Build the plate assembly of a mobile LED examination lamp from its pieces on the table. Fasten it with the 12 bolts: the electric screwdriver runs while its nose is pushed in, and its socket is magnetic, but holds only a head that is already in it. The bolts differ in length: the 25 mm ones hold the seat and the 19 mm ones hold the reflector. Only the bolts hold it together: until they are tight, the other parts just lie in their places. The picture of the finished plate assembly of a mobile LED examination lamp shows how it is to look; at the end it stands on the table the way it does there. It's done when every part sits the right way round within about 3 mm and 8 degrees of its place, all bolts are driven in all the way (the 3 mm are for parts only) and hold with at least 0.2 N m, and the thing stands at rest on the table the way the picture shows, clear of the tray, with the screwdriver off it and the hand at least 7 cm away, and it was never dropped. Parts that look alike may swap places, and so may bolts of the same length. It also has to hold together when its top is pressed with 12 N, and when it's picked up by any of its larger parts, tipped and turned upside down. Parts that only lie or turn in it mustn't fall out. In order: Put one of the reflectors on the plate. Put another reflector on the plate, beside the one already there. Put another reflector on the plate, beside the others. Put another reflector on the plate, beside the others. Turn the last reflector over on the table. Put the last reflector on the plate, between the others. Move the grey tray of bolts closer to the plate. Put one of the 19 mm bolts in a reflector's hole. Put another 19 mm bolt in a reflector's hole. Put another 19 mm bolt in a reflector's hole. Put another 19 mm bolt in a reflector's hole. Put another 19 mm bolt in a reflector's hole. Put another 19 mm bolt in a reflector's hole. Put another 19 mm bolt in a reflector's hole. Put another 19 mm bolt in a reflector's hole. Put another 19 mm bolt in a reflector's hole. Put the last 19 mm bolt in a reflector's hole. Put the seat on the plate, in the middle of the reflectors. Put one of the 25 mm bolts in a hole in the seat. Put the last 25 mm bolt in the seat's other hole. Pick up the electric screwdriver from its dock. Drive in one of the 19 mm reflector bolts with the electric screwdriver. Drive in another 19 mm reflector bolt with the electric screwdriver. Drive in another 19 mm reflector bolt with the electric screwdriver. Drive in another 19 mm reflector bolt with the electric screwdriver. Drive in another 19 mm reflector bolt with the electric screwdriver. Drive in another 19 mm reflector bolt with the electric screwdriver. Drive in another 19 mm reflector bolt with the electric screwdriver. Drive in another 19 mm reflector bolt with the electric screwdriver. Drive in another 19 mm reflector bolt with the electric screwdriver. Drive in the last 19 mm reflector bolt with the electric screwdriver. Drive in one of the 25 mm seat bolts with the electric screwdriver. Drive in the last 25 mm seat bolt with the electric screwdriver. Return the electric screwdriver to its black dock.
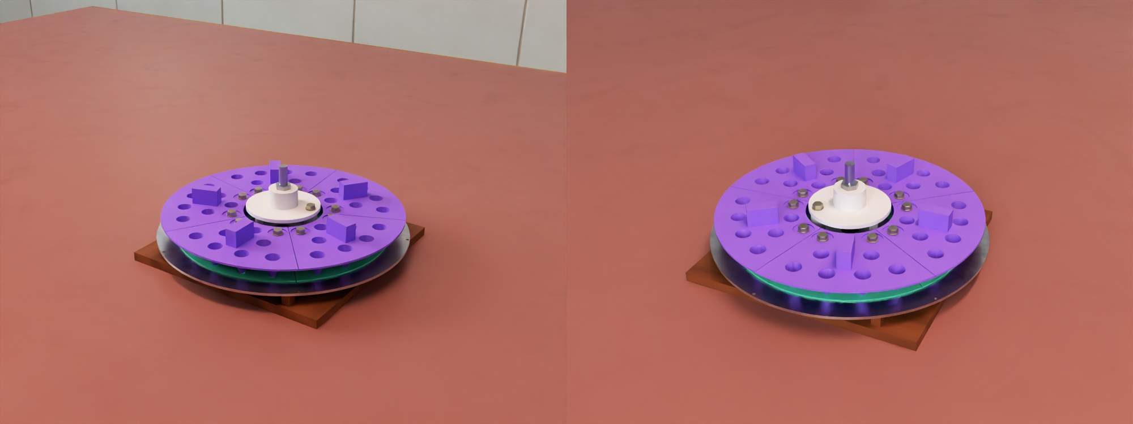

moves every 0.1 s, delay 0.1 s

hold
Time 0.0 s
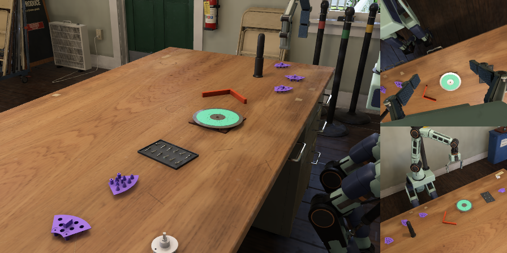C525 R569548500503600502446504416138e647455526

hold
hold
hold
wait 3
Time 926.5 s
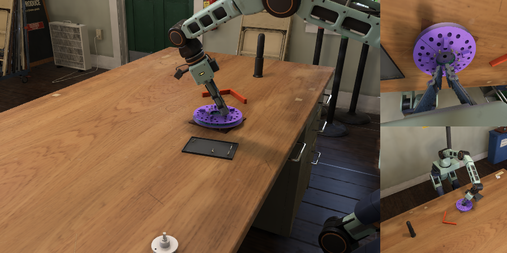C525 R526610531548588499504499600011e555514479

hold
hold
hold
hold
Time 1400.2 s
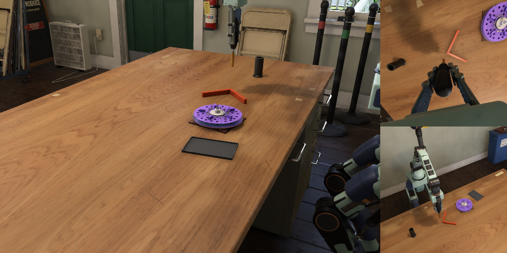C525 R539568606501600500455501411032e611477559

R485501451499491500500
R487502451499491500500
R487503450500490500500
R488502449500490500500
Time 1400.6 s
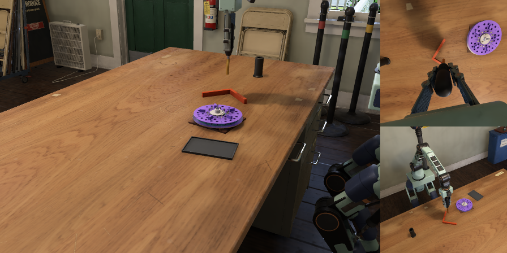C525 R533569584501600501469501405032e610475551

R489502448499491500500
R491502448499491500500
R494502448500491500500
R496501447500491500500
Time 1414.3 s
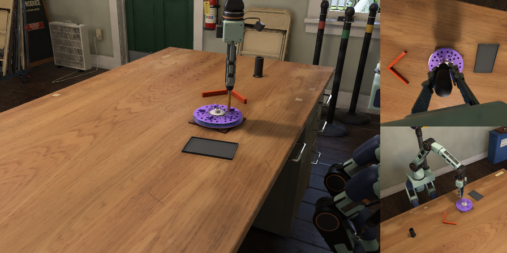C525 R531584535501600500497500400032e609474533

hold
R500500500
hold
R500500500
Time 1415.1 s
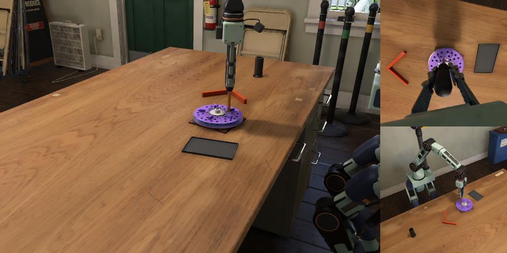C525 R531585535501600500497500400032e609474533

hold
hold
hold
hold
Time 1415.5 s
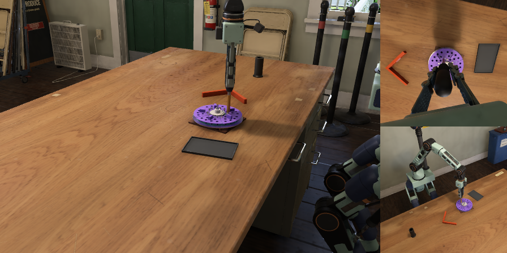C525 R531585535501600500497500400032e608474533

hold
hold
hold
hold
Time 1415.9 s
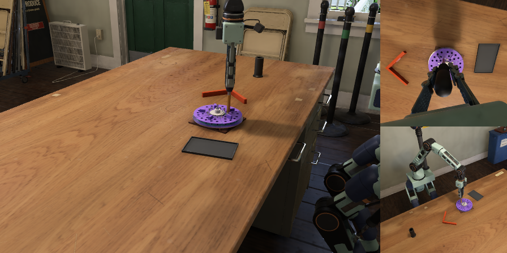C525 R531585535500600500497500400032e609474533

hold
hold
hold
hold
hold
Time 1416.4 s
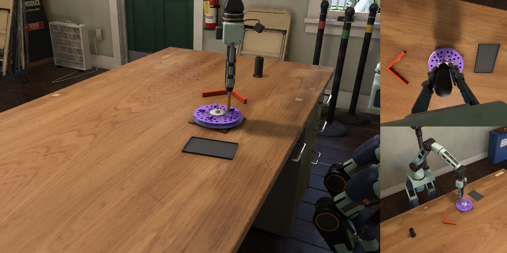C525 R531585535500600500497500400032e609474533

hold
hold
hold
hold
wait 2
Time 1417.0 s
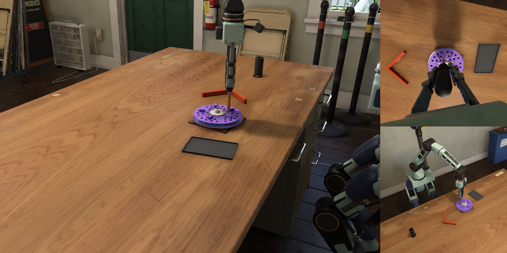C525 R531585535500600500497500400032e609474533

hold
hold
hold
hold
hold
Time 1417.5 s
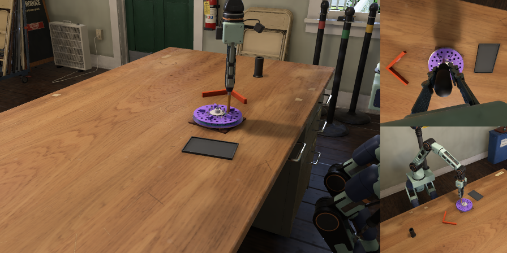C525 R531585535500600500497500400032e609474533

hold
hold
hold
hold
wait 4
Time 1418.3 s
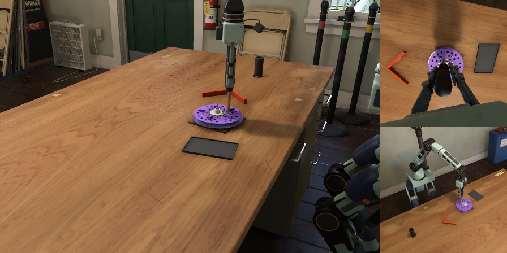C525 R531585535500600500497500400032e609474533

hold
hold
hold
hold
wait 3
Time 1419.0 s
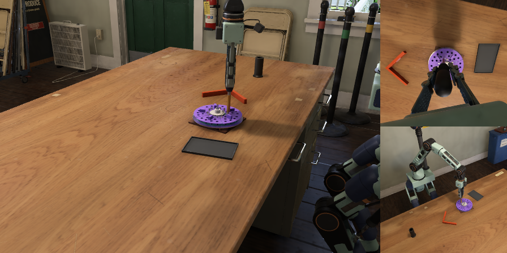C525 R531585535500600500497500400032e609474533

hold
hold
hold
hold
hold
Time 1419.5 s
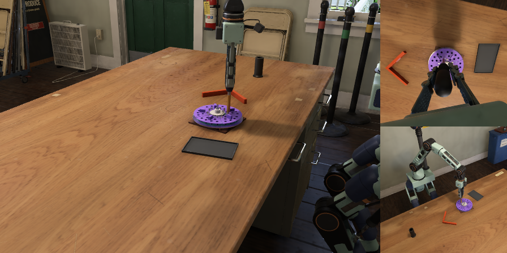C525 R531585535500600500497500400032e609474533

hold
hold
hold
hold
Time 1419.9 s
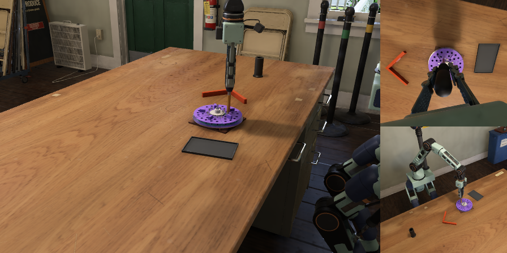C525 R531585535500600500497500400032e609474533

hold
hold
hold
hold
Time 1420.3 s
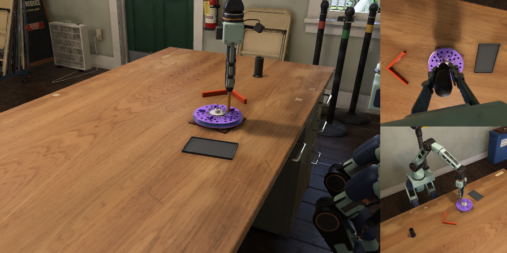C525 R531585535500600500497500400032e609474533

hold
hold
hold
hold
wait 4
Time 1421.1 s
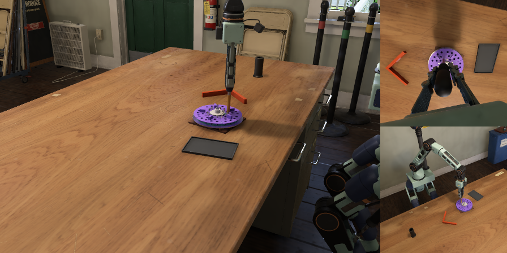C525 R531585535500600500497500400032e609474533

hold
hold
hold
hold
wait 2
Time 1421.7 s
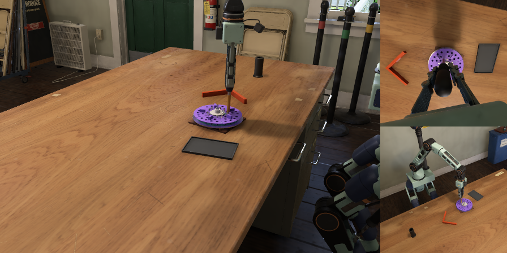C525 R531585535500600500497500400032e609474533

hold
hold
hold
hold
hold
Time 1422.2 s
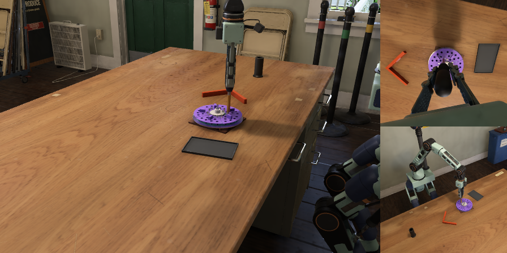C525 R531585535500600500497500400032e609474533

hold
hold
hold
hold
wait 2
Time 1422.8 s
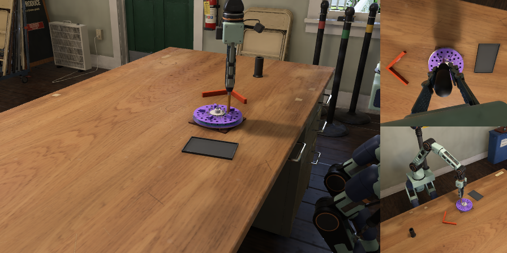C525 R531585535500600500497500400032e609474533

hold
hold
hold
hold
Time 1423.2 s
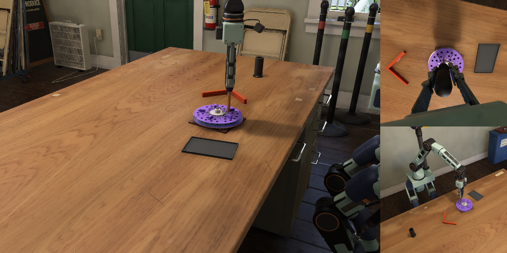C525 R531585535500600500497500400032e609474533

hold
hold
hold
hold
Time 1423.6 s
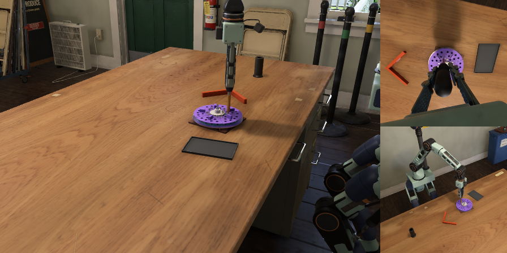C525 R531585535500600500497500400032e609474533

hold
hold
hold
R500502500
R500503500
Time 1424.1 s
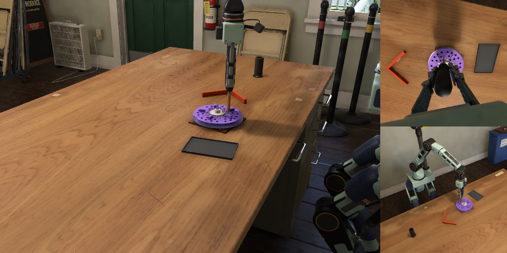C525 R531585535500600500497500400032e608474533

R500505500
R500505500
R500505500
hold
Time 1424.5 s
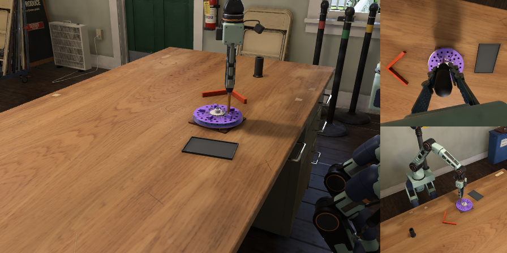C525 R531586535500600500497500400032e608474533

hold
hold
hold
hold
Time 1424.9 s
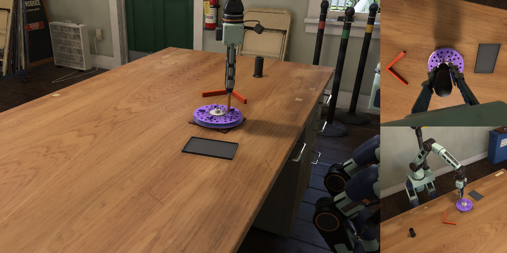C525 R531586535501600500497500400032e608474533

R500504500
hold
hold
R500504500
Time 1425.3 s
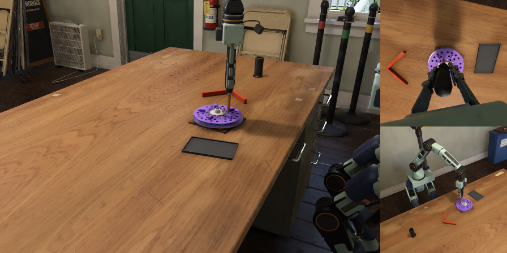C525 R531586535501600500497500400032e608474533

hold
R501504500
hold
R500504500
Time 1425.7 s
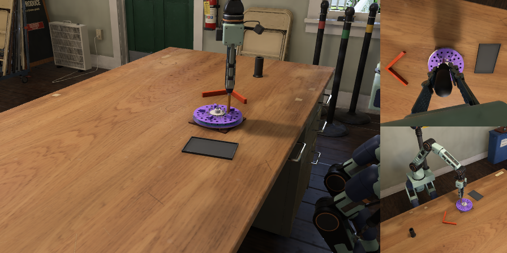C525 R531586535500600500497500400032e608474533

hold
hold
hold
hold
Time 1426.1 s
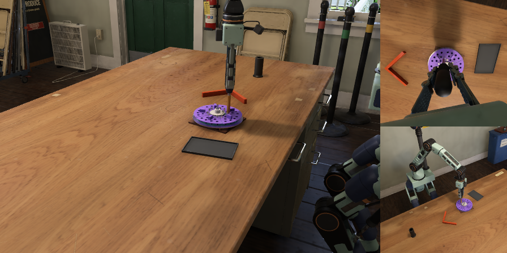C525 R531586535500600500497500400032e608474533

R500504500
hold
hold
R501504500
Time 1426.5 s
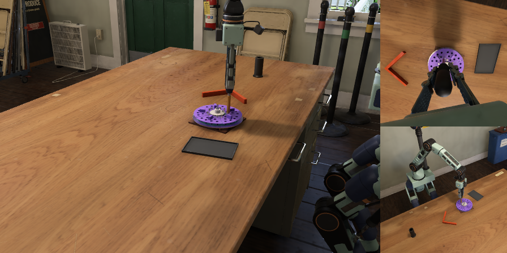C525 R531586535501600500497500400032e608474533

hold
hold
hold
hold
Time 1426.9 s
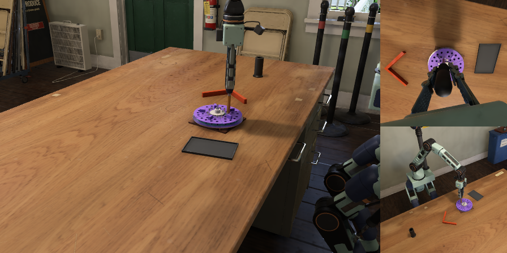C525 R531586535500600500497500400032e608474533

R500504500
hold
R500505500
hold
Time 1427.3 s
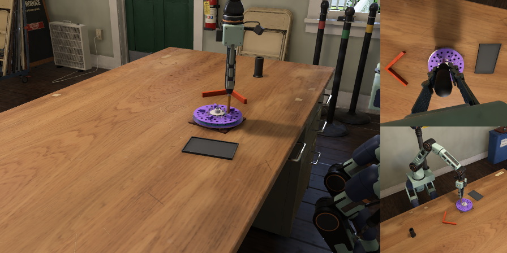C525 R531587535500600500497500400032e608475533

hold
hold
hold
hold
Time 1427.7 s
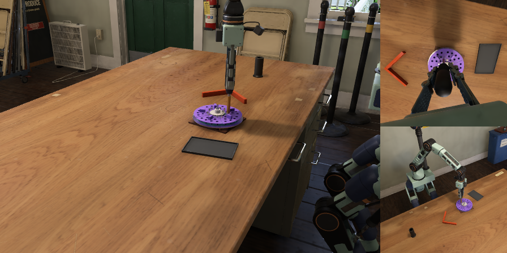C525 R531587535500600500497500400032e608475533

hold
R501504500
hold
R500504500
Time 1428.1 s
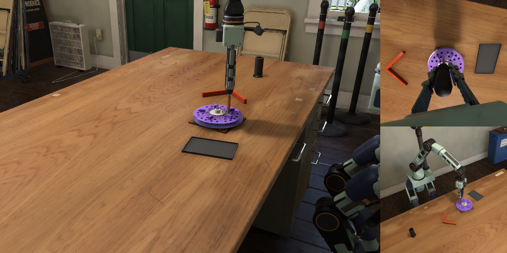C525 R531587535500600500497500400032e608474533

R500505500
hold
hold
hold
